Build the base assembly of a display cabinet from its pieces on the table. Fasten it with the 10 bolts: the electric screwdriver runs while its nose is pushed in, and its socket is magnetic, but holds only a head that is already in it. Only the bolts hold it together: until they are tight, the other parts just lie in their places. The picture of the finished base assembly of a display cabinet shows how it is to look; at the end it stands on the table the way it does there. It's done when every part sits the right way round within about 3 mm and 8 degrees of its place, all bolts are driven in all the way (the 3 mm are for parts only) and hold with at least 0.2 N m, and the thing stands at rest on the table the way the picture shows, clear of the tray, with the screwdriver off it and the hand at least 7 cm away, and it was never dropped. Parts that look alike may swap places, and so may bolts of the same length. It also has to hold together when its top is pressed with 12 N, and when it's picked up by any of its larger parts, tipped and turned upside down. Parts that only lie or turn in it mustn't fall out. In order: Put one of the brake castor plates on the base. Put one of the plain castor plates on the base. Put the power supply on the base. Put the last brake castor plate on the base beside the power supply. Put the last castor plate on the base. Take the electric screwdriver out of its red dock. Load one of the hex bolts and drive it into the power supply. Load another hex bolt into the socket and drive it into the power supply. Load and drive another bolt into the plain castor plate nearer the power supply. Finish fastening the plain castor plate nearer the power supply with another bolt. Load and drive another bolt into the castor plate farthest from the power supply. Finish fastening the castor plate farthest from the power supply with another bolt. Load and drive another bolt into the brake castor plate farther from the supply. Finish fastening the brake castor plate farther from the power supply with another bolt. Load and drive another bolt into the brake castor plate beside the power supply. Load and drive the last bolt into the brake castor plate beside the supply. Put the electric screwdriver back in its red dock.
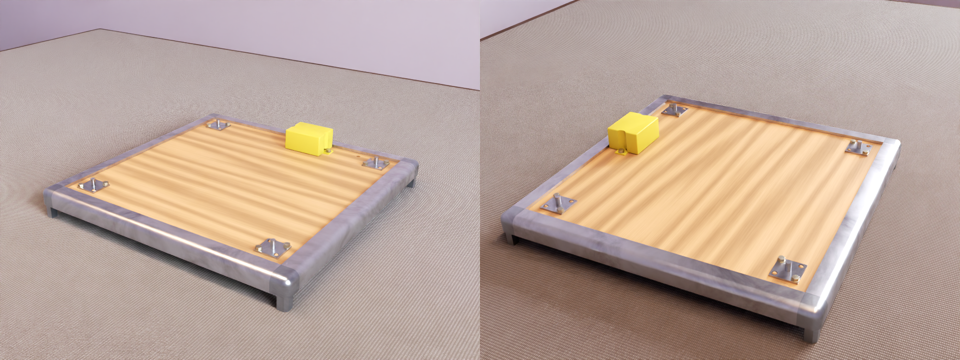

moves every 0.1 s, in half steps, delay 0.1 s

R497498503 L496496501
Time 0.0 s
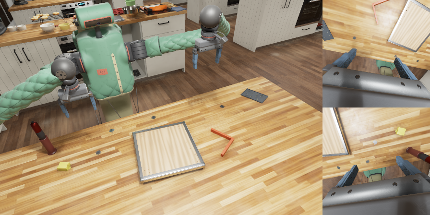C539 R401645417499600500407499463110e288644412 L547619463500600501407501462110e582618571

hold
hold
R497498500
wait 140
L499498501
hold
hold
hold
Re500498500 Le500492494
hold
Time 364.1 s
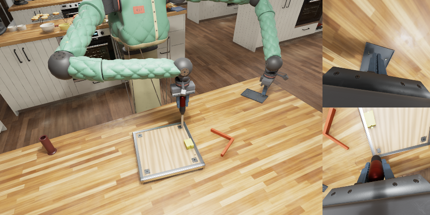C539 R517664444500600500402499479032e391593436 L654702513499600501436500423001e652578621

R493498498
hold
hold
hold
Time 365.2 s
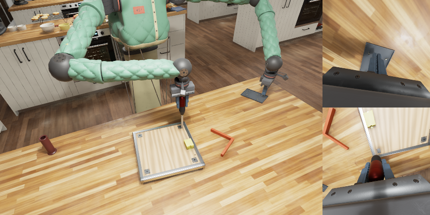C539 R516665444500600500402500479032e390596436 L654702513499600501436500423001e652579621

hold
hold
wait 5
R497500500
R499502501
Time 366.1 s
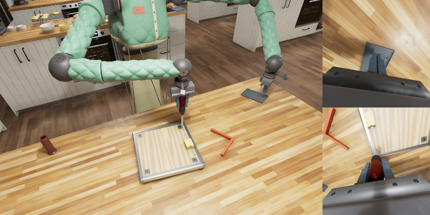C539 R517665444500600500402500479032e390596436 L654702513499600501436500423001e652579621

R499504501
R497504503
R496504501
hold
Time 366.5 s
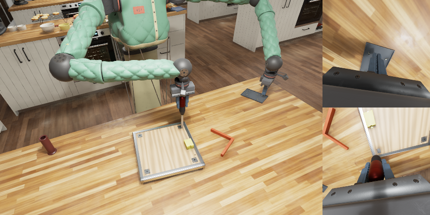C539 R517665444500600500402500479032e391596436 L654703513499600501436500423001e652579621

R496504501
hold
R496506501
hold
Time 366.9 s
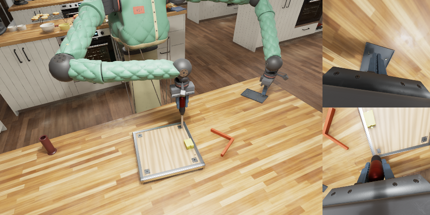C539 R517665444500600500402500479032e390596436 L654702513499600501436500423001e652579621

hold
hold
R497504503
hold
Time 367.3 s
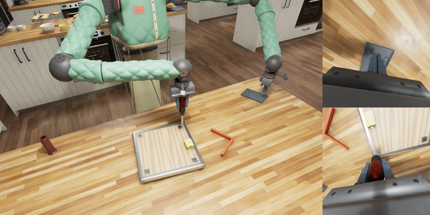C539 R517666444500600500402500479032e390596436 L654703513499600501436500423001e652579621

R496504504
R494504503
R496506501
hold
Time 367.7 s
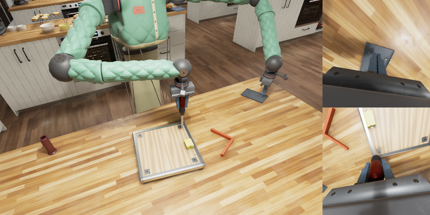C539 R516666444500600500402500479032e390596437 L654702513499600501436500423001e652579621

R496504501
R496504501
hold
hold
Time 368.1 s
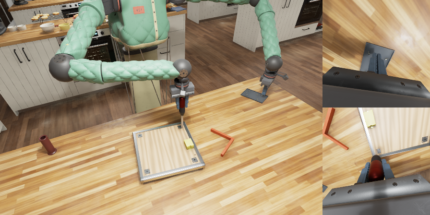C539 R516666444500600500402500479032e390596437 L654702513499600501436500423001e652579621

R497506503
hold
hold
R496504501
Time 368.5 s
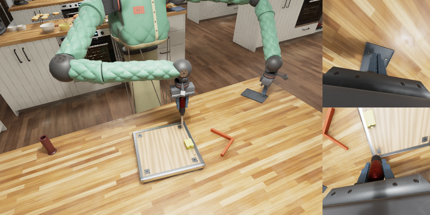C539 R517666444500600499402500479032e391596437 L654702513499600501436500423001e652579621

hold
hold
R496506501
hold
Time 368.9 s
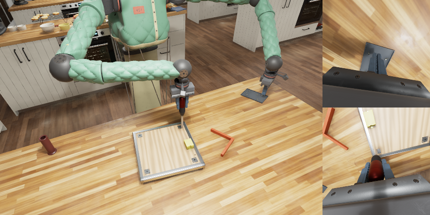C539 R517666444500600500402500478032e390596437 L654702513499600501436500423001e652579621

hold
hold
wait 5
R496506501
hold
